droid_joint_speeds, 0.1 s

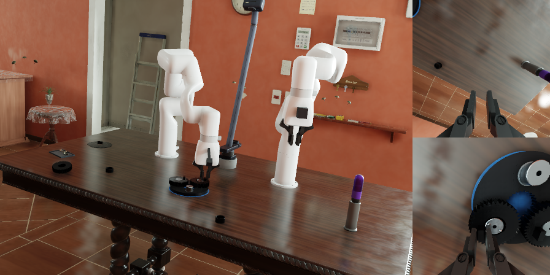R joints 41 19 13 123 -8 39 25, 354 62 60, 1 -1 -100, 56 -83 1, 15. L joints 52 -17 -61 109 -15 80 26, 479 468 320, 0 -1 -100, -52 85 -1, 17. Camera 1949 877 649, -86 -45 -23, -48 88 9

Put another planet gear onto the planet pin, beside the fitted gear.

[-0.08, -0.25, 0.03, 0.01, 0.10, 0.23, -0.13, 0.83, 0.00, 0.00, 0.00, 0.00, 0.00, 0.00, 0.00, 0.81]
